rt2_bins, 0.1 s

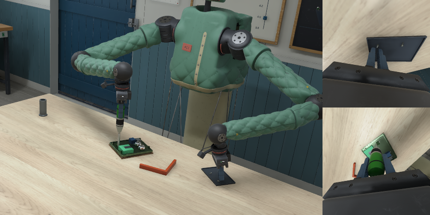R 710 -43 192, 0 0 -100, -74 -67 0, 36. L 629 476 29, -13 16 -98, -77 -64 0, 8. Base. Camera 2083 1066 898, -79 -51 -35, -57 82 9

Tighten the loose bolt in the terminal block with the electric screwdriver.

0 127 128 128 128 128 128 194 128 128 128 128 128 128 234 128 128 128
